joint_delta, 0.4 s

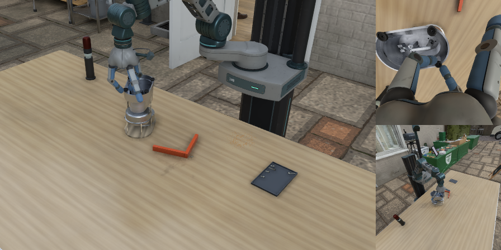R joints 57 -48 34 76 0 70 14, 605 -204 196, 0 0 -100, 92 -38 0, 15, tips 0 -17 157, 121 0 141, 0 17 157, -122 0 140. Torso joints 574. Base. Camera 1530 742 888, -68 -49 -54, -60 80 3

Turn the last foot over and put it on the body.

R500500500500500500500506t500497500i500500500m500503500r500500500
